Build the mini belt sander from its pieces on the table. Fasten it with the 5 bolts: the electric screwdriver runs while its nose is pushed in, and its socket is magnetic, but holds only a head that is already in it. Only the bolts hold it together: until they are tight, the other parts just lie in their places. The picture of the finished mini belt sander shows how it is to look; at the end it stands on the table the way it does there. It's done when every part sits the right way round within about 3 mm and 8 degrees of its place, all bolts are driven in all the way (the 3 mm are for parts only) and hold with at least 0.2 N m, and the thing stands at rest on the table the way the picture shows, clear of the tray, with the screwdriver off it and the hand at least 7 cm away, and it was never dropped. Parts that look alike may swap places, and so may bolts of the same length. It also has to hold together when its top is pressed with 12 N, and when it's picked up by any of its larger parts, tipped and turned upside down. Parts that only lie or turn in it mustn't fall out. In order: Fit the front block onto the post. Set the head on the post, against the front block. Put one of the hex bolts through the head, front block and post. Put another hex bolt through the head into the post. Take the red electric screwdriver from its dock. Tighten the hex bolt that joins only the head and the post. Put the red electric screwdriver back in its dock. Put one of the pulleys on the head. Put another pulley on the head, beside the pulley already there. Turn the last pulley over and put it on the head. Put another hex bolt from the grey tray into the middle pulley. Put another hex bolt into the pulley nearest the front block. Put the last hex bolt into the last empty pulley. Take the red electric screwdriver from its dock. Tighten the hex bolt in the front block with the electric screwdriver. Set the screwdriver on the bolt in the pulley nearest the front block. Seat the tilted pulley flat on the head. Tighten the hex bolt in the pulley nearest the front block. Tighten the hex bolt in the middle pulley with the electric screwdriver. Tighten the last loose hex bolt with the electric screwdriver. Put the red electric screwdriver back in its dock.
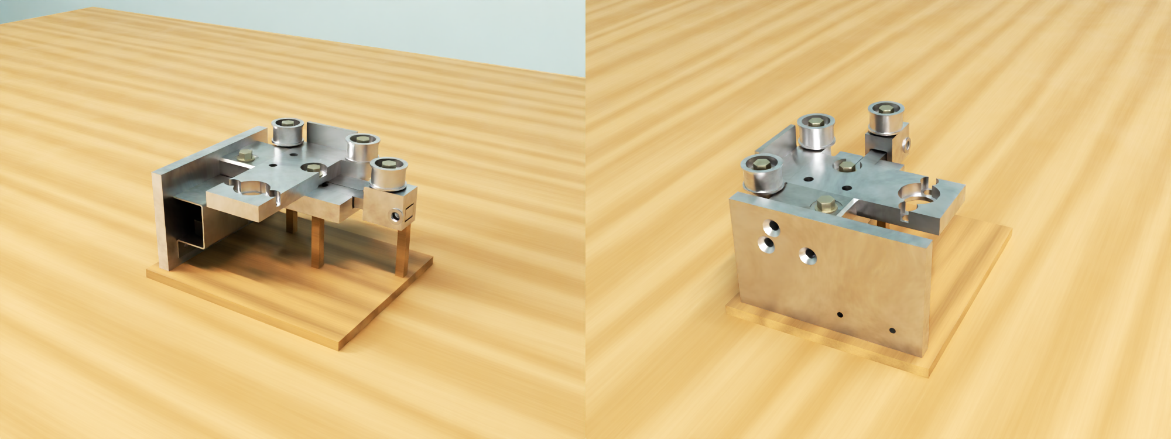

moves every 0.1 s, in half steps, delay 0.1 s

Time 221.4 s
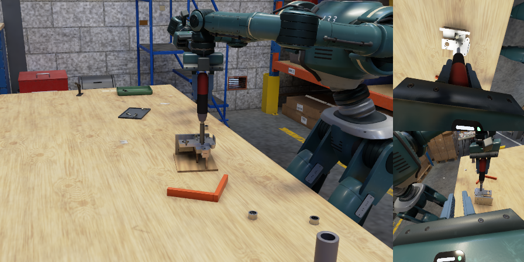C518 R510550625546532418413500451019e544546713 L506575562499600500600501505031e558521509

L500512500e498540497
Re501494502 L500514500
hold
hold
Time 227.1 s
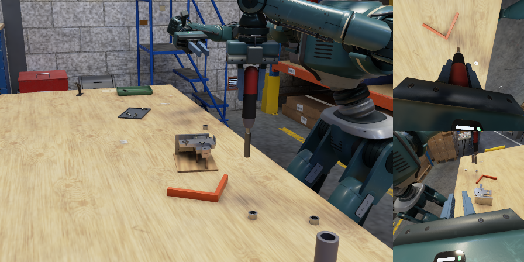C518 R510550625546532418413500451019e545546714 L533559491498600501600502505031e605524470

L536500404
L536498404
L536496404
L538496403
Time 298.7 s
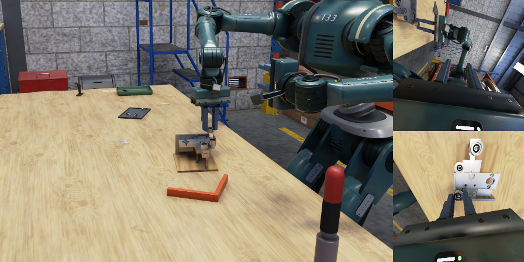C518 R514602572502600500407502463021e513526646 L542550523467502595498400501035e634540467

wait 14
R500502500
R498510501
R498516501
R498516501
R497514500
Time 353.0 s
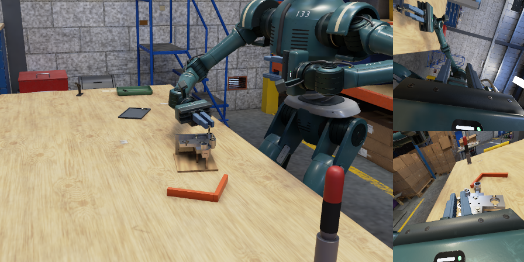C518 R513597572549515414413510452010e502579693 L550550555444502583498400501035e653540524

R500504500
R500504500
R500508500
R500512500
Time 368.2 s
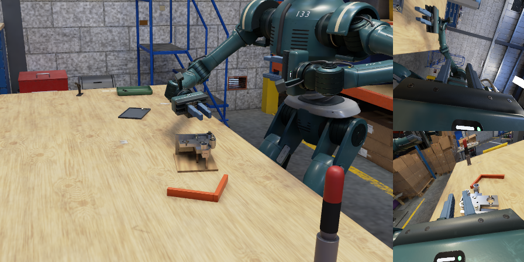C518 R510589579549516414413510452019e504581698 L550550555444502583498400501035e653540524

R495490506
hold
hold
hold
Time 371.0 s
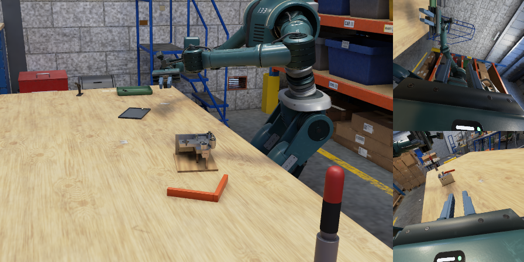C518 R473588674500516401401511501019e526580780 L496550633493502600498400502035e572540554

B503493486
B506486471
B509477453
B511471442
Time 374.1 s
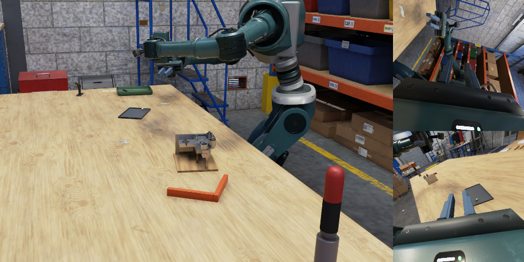C518 R466588726473516405405510528019e547580815 L475556683517515598498401515028e525540587

L458578534443486497500
L458578534443484497500
L458578534443484497500
L458580534442484498500
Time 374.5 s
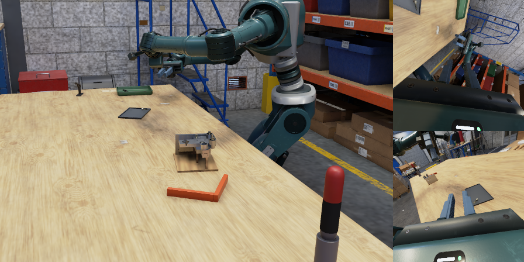C518 R466588726473516405405510528019e547580815 L467570689509546588493412547028e518541592

L458582534442484498500
L458580534440484497500
L457576529440484497500e426478582
Re500500500 L457572526442484498500
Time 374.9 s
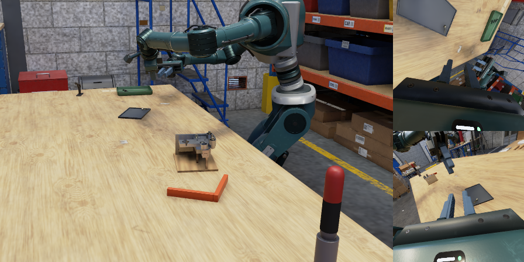C518 R466588726473516405405510528019e548580815 L458588697502581558484443580028e500538608

L459572525443484497500e433482604
L460574527442484495500
L460570527442486498500
L471570521450488499500
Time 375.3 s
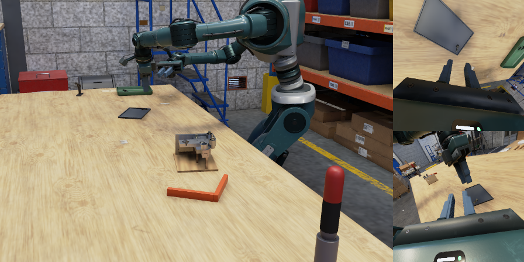C518 R466588726473516405405510528019e548579814 L449603703500598521473480594028e487536632

L481564514464490499500
L490552507480494500500
L497538502
L500520500
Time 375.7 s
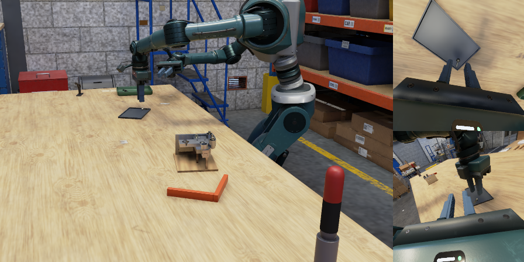C518 R466588726473516405405510528019e548579814 L445615706499600498468501595028e485539646

hold
hold
hold
hold
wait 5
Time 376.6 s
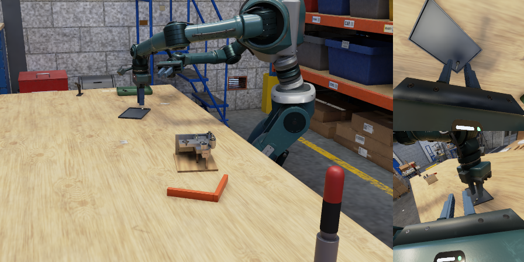C518 R466588726474516405405510528019e548579814 L445616706499600499468501595028e485540646

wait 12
L500502500499500498496
L500512500
L500522500500500500497
L500526500
L500524500
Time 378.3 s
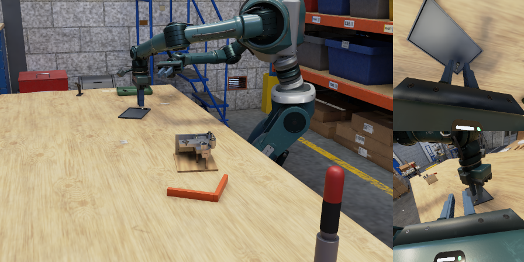C518 R466588726473516405405510528019e548579814 L445619706500600498468501595023e485542647

L500518500
L500512500
L500506500
hold
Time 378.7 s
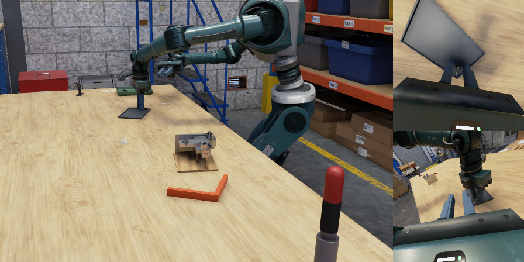C518 R466588726473516405405510528019e548579814 L445623706500600498468502595023e485543648

L500500500500500500496
hold
L500500500500500500496
hold
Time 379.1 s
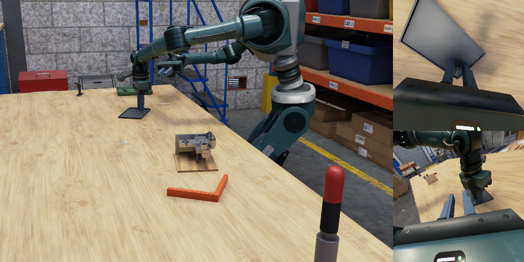C518 R466588726473516405405510528019e548579814 L445623706500600498468502595016e485543648

L500500500500500500496
hold
L500500500500500500497
hold
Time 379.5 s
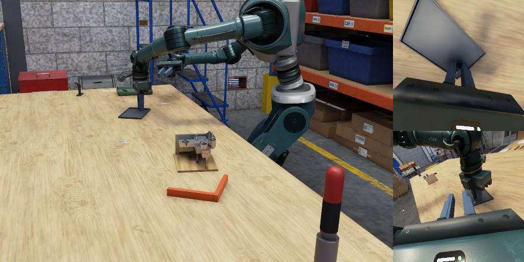C518 R466588726473516405405510528019e548579814 L445623706500600498468502595011e485543648

L500500500500500500497
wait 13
L500496500
L500486500
L500466503
L500440503
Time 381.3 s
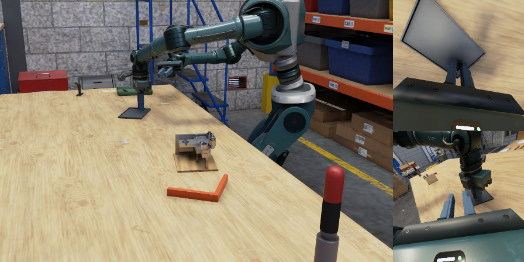C518 R466588726474516405405510528019e548579814 L445621706500600498468502595011e485542647

L500418500
L502404499
L502400499
L501400502
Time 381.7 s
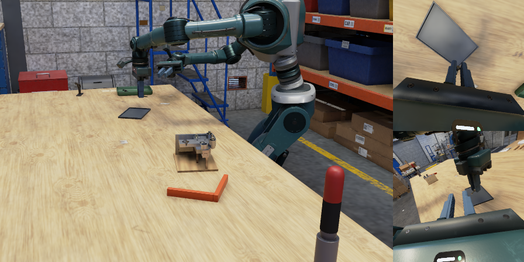C518 R466588726474516405405510528019e548579814 L445604706499600498468501595011e485532643

L500410503
L498424501
L496440498
L498460497
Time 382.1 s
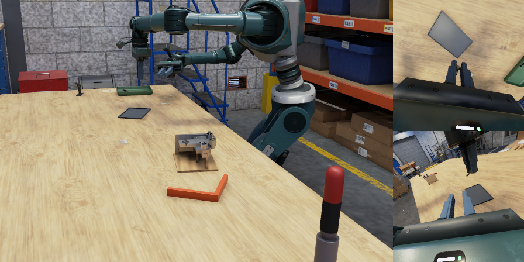C518 R466588726474516405405510528019e548579814 L445586706499600498468501595011e485525643

L499478498
L500490500
L500496500
hold
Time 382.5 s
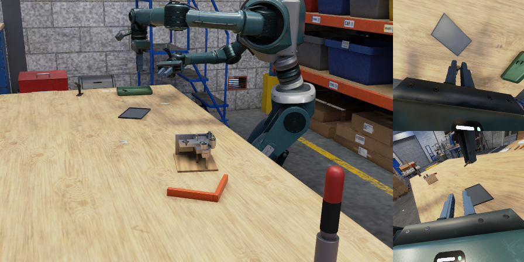C518 R466588726474516405405510528019e548579814 L445582706500600498468502595011e485523643

hold
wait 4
B499502501
B497507503
B494513505
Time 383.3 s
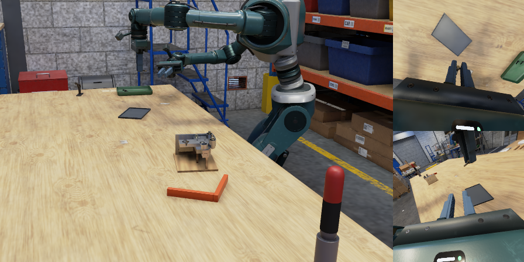C518 R467588725474516405405510528019e548579813 L445582704500600498468502595011e485523641

B491518507
B488523509
B486528511
B484532512
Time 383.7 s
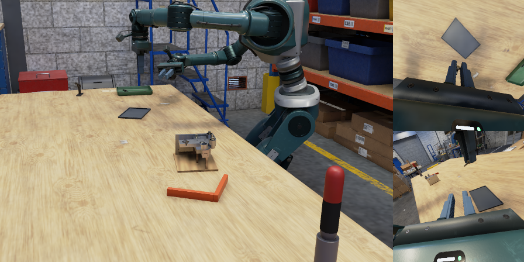C518 R469588712476516404404510526019e548579802 L448582691500600498465502594011e490523629

B482534513
B481536514
B481537515
B481538515
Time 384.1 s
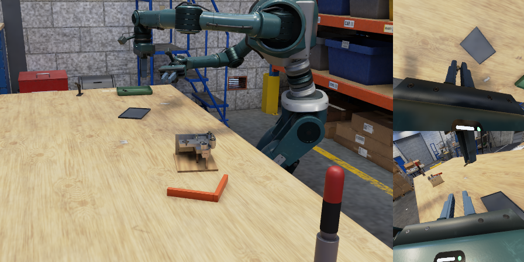C518 R473588694480516403403510522019e548579789 L453582672500600498462502593011e496523614

B481537515
B482536514
B483533513
B485529512
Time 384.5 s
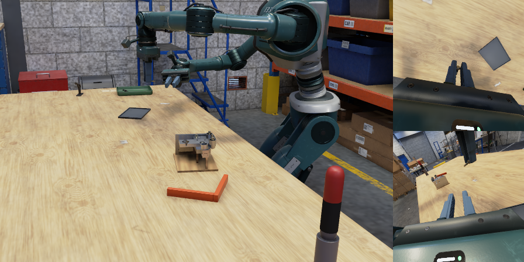C518 R479588671484516403402510518019e550579767 L460582648500600498458501591011e506523589

B487525510
B490520508
B493515506
B496510504
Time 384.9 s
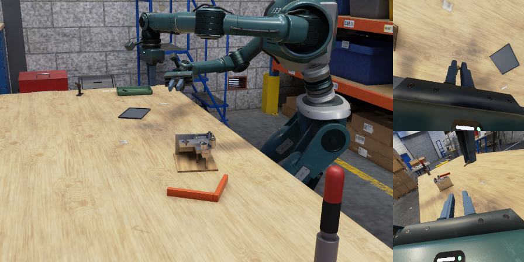C518 R483588658486516402402510515019e551579757 L464582635500600498456501590011e512523578

hold
B498504501
B497507503
B495513505
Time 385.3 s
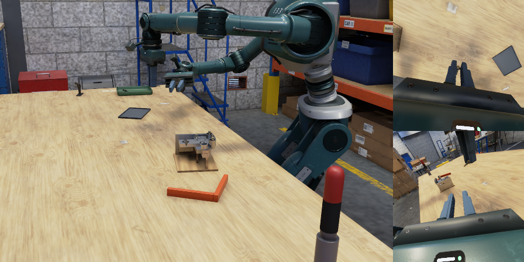C518 R483588656487516402402511515019e551579755 L465582633500600498455502589011e513523576

B493519507
B491524509
B490528510
B489531511
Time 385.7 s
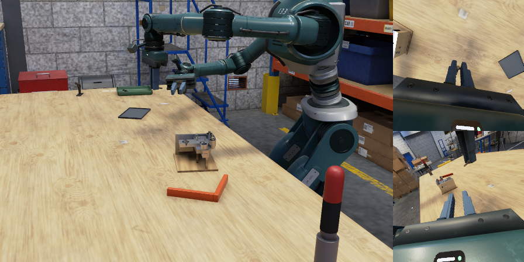C518 R486588645489516402401510513019e552579747 L468582621500600498453502588011e517523567

B487535513
B486537514
B486538514
B486538514
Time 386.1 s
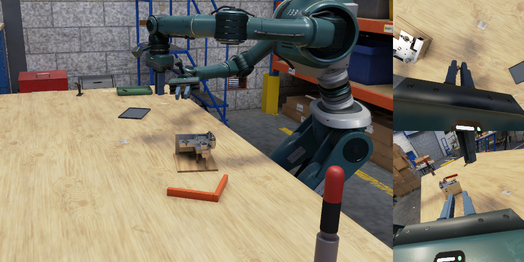C518 R491588623493516401401510508019e553579726 L474582599500600498450501586011e526523545

B486538514
B487536513
B488534512
B489531511
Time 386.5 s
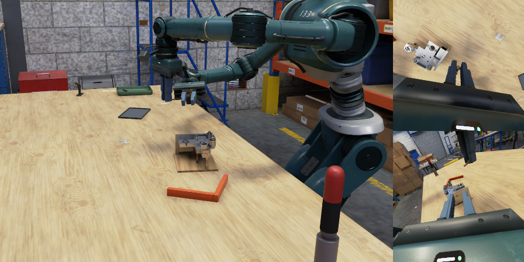C518 R497588604497516401401510505019e555579708 L481582579500600498446501584011e535523527

B490527510
B491523509
B493518507
B495513505
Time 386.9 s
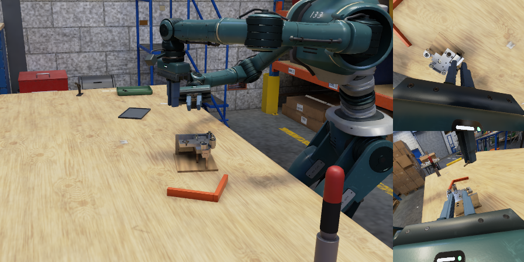C518 R502588591500516401401510502019e557579697 L487582565500600498444501583011e542523515

B498507503
hold
hold
hold
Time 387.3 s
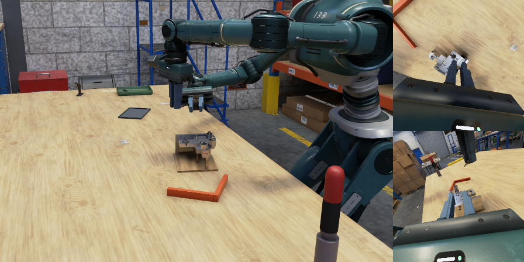C518 R502588588500516401401510502019e557579695 L487582563500600498444501583011e543523512

hold
hold
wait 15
L500500500500500500495
R500494500 L503502498502506506500
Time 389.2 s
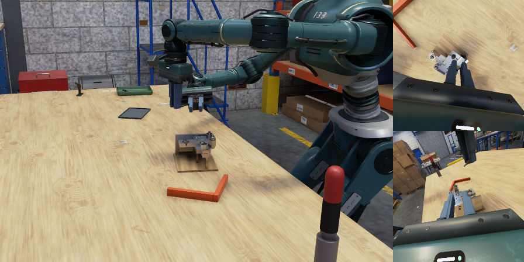C518 R502588588500516401401510502019e557579695 L487582563500600498444502583011e543523513

R500486500 L505504494505514516500
R508476507 L507508490507526530500
R517472517 L511512487510534537500
R529472533 L515512487511538542500
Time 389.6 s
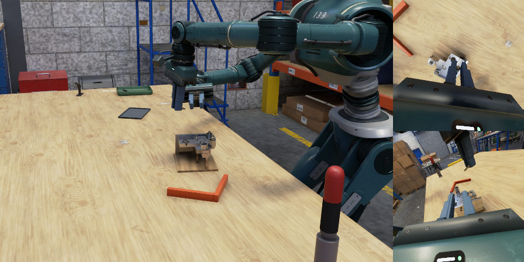C518 R503585589500516401401510502019e557578696 L488583561485599503456491589010e546524506

R542478546 L517510485511538542500
R550484555 L516508488511538542500
R553486558 L516508488510538545500
R551486557 L516508488510538545500
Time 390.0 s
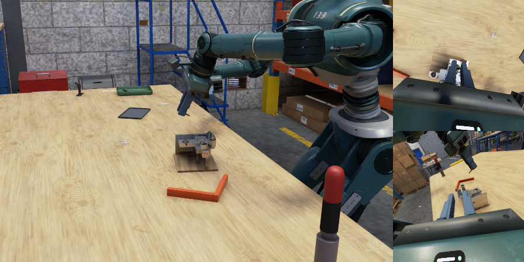C518 R514580601500516401401510502019e566574710 L492585558456587520491473596010e561529487

R551484557 L517506490512540543500
R553484555 L517504490512540543500
R554484557 L519504489512538543500
R551484552 L523504488512538543500
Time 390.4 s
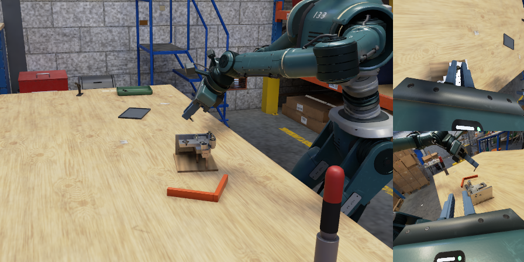C518 R525577612500516401401510502019e577568721 L496587556440568542527469591010e577535477

R546484546 L525504489511538542500e558502475
R532490531 L517502493508528531500
R517496517 L508500494505518521500
R506498508 L506502498502512513500
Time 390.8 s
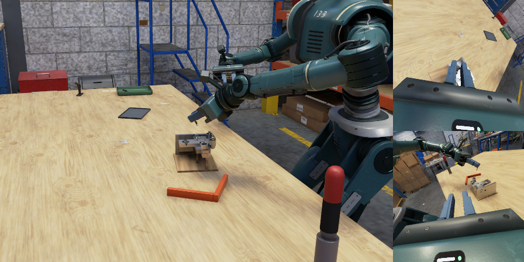C518 R532575619500516401401510502019e585562727 L500587554436551558552473581010e585534473

R504498505 L506502498503508510500
R506498505 L507502502503508508500e491476502
R506498505 L506502505503510508500e476448508
R505498506e503492508 L502498496501508512500e471434511
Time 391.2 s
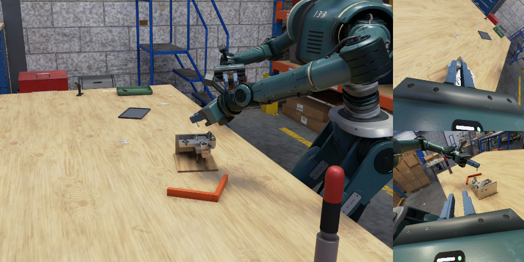C518 R533574621500516401401510502019e586560728 L501588554437545563559475577010e584529474

R505500506 L503500490501508512500
R508502507 L505504489501508512500
R508494507 L514500492504520522500e495490504
R508498507 L523506491508532534500e502516499
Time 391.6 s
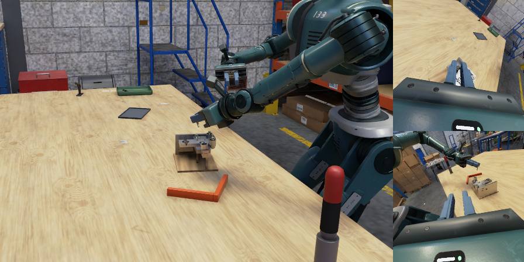C518 R534574622500516401401510502019e587559729 L502587552438537569568481571010e581521475

R504500505 L530512490511538542500e504538495
R501500502 L532518489511538539500e504552495
L525528489507526527500
L514540495504514512500e492544503
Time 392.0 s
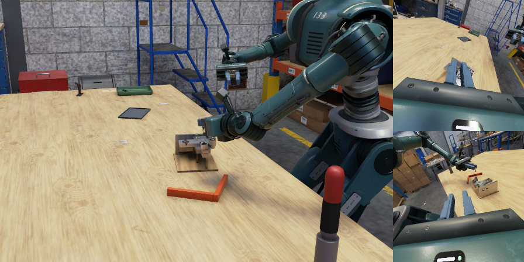C518 R535574623500516401401510502019e588558730 L507590550449518584585496552010e581528475

Re500492500 L504534502502504506500
L501528502e494522505
L498510501
hold
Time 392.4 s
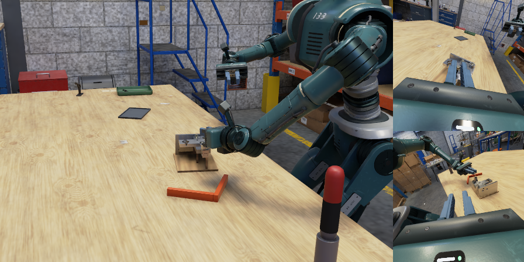C518 R535573623500516401401510502019e588558730 L508597550451515586587499549010e579534476

hold
hold
hold
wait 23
L499504498
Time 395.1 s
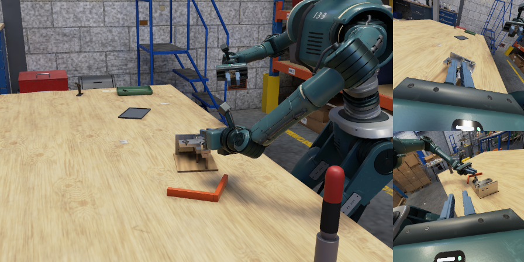C518 R535574623500516401401510502019e588558730 L508597550451515586587499549010e580535476

L499508498
L500510500
L500508500
L500508500
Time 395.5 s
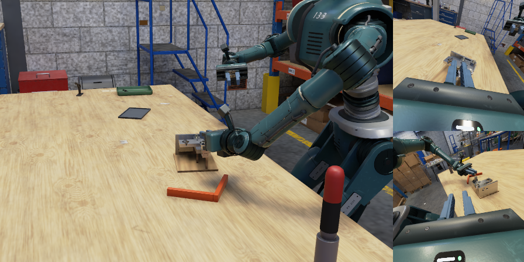C518 R535574623500516401401510502019e588558730 L508599550451515586587499549010e579535476

L499506498
L497506500
L498504501
L498506501
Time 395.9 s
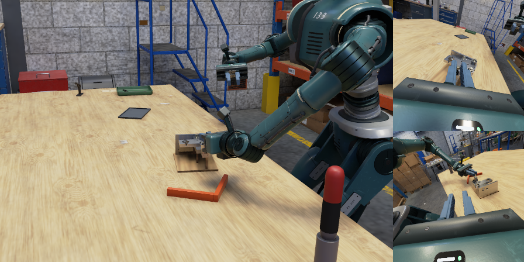C518 R535574623500516401401510502019e588558730 L507600550451515586587499549010e578536477

L500508500
L502508499
L503506500
L502506499
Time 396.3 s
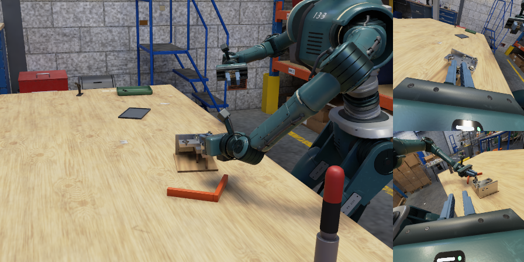C518 R535574623500516401401510502019e588558730 L508601550451515586587499550010e578537477

L500508500
hold
hold
hold
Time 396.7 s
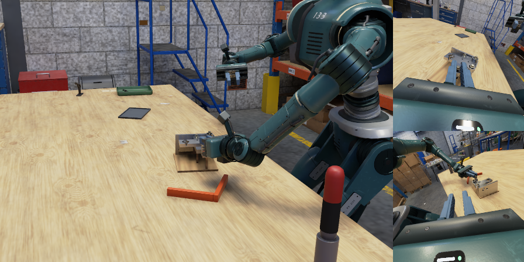C518 R535574623500516401401510502019e588558730 L508602550451515586587499549010e577538477

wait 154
L500500500500500500514
L500500500500500500508
hold
hold
